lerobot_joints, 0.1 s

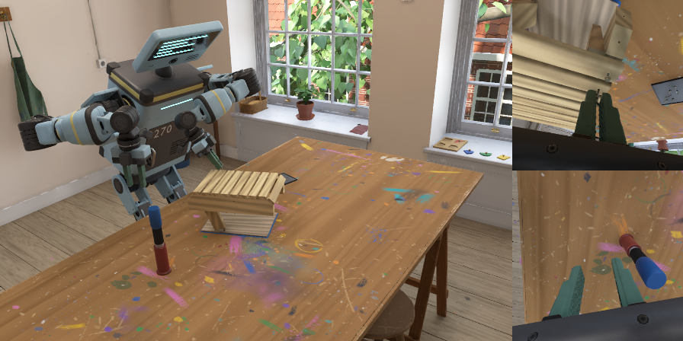R joints 144 77 -107 110 -80 98 -81, 424 -428 280, 0 0 -100, 91 41 0, 35. L joints 128 -7 -103 104 -101 97 -40, 413 -49 198, 45 27 -85, -51 86 0, 6. Torso joints 422. Base. Camera 1550 -1178 868, -59 70 -40, 78 62 -6
{"right_j1.pos": 144.2, "right_j2.pos": 76.9, "right_j3.pos": -107.0, "right_j4.pos": 110.4, "right_j5.pos": -80.0, "right_j6.pos": 98.3, "right_j7.pos": -80.9, "right_grip.pos": 32, "left_j1.pos": 127.9, "left_j2.pos": -6.5, "left_j3.pos": -103.2, "left_j4.pos": 103.9, "left_j5.pos": -101.3, "left_j6.pos": 96.9, "left_j7.pos": -40.1, "left_grip.pos": 5, "t1.pos": 421.7, "forward.pos": 0.0, "left.pos": 0.0, "turn_left.pos": 0.0}

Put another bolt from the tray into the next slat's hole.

{"right_j1.pos": 144.2, "right_j2.pos": 76.9, "right_j3.pos": -107.0, "right_j4.pos": 110.4, "right_j5.pos": -80.0, "right_j6.pos": 98.3, "right_j7.pos": -80.9, "right_grip.pos": 32, "left_j1.pos": 128.3, "left_j2.pos": -6.2, "left_j3.pos": -102.8, "left_j4.pos": 104.1, "left_j5.pos": -100.9, "left_j6.pos": 97.2, "left_j7.pos": -40.3, "left_grip.pos": 0, "t1.pos": 421.7, "forward.pos": 0.2, "left.pos": 0.1, "turn_left.pos": 0.0}
